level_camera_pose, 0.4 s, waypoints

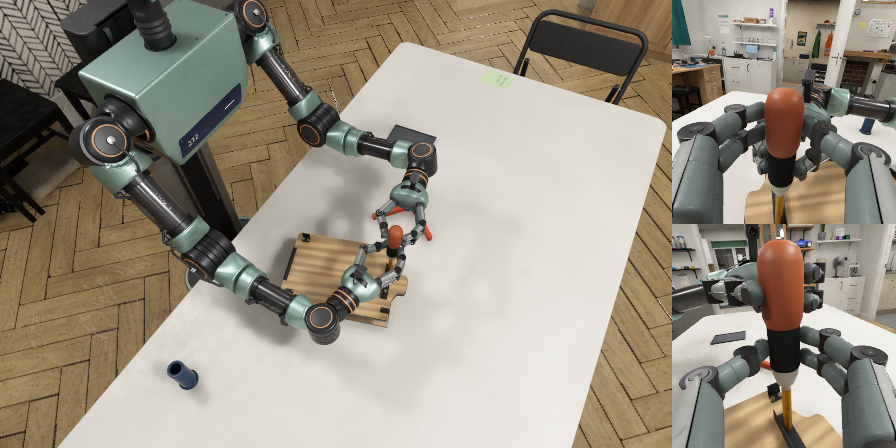R 82 889 518, 66 0 75, 75 1 -66, 22, tips 0 -20 145, 12 20 146, -12 20 146. L 89 840 527, -36 0 -93, -93 -2 36, 27, tips 0 22 145, 12 -22 146, -12 -22 146. Base. Camera 1088, -4 83 56, 100 5 0
R520722380566500575575501434022t500500500i500500500m500500500 L522710382464500407407498536027t500500500i500500500m500500500 B500500500

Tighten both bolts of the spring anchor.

R521721380566500575575501434008t500532483i500473488m500473489 L522709382464501407407498536012t500467483i500527488m500526490
